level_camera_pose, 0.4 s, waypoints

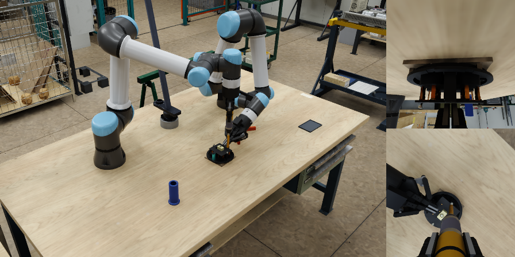R 160 818 1451, 1 100 1, -12 1 -99, 30. L 164 997 1512, -63 52 -57, 67 0 -74, 2. Camera 1067, 0 52 85, 100 0 0
R540705613501600501488501401030 L541749628437552443567500426002

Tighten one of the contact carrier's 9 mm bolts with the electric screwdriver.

R540705613500600501488501401000 L541750628437553443566499425003
